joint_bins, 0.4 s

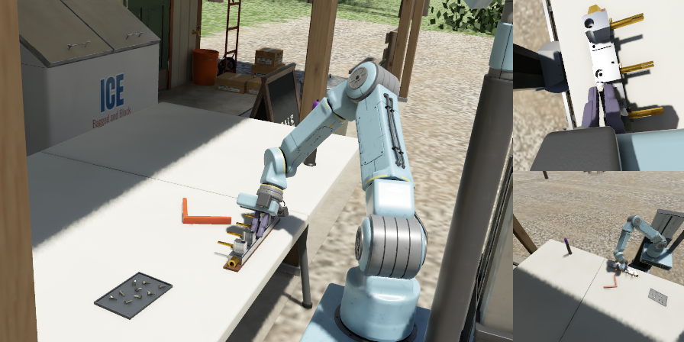R joints 71 51 37 110 -16 59 -144, 404 -231 44, 1 60 -80, 100 -3 -1, 8. Torso joints 457. Base. Camera -12 1024 720, 31 -88 -36, -93 -36 9

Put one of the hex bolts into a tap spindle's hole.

128 129 128 128 128 127 128 0 128 128 128 128
